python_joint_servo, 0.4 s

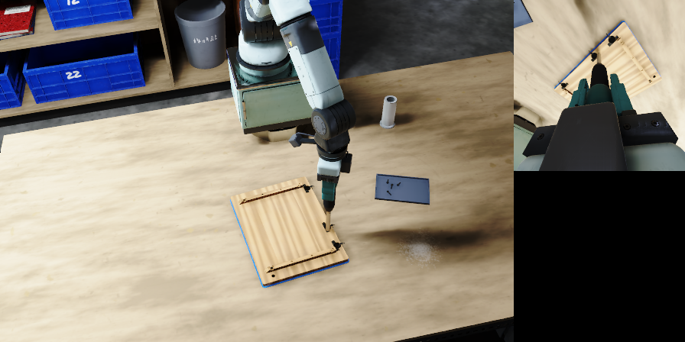R joints 4 41 16 103 -17 38 -43, 482 33 179, 0 -1 -100, 90 -43 0, 35. Camera 1352 -247 1173, -70 9 -71, 18 98 -6
arm.servo_j([0.078, 0.709, 0.284, 1.805, -0.303, 0.670, -0.745])
arm.gripper.move(0.035)

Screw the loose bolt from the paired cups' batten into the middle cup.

arm.servo_j([0.075, 0.717, 0.280, 1.808, -0.306, 0.659, -0.742])
arm.gripper.move(0.000)
